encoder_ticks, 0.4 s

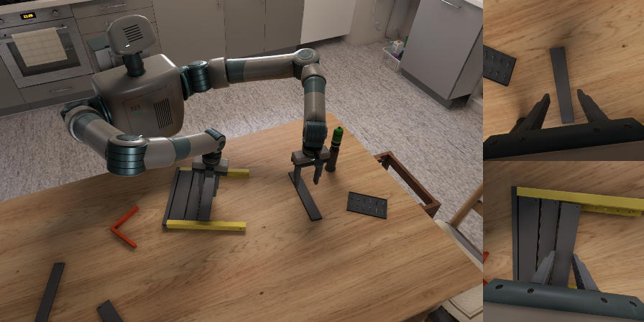R joints 108 -2 -112 113 -75 70 145, 404 66 50, -4 -15 -99, 60 78 -14, 43. L joints 107 56 -113 99 -82 79 21, 601 393 77, -1 0 -100, -33 -95 0, 70. Torso joints 579. Base. Camera 1228 -305 1114, -59 38 -71, 56 83 -2
3281,2023,775,3333,1191,2844,3692,43,3261,2690,757,3178,1110,2951,2289,70,579,0,0,2048

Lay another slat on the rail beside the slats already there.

3279,2019,776,3340,1186,2837,3704,34,3261,2690,757,3178,1110,2951,2289,70,579,0,0,2048
